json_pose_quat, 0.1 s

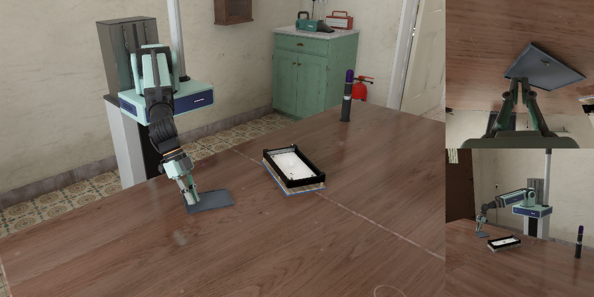R 592 -202 32, 50 5 -87, -19 98 -5, 6. Base. Camera 1396 -669 658, -72 53 -44, 61 79 -5
{"arm": {"position": [0.592, -0.202, 0.032], "rotation": [0.259, -0.096, 0.961, 0.001], "gripper": 0.006}, "base": [0.000, 0.000, 0.000]}

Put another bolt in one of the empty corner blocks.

{"arm": {"position": [0.592, -0.201, 0.032], "rotation": [0.252, -0.269, 0.927, 0.066], "gripper": 0.000}}
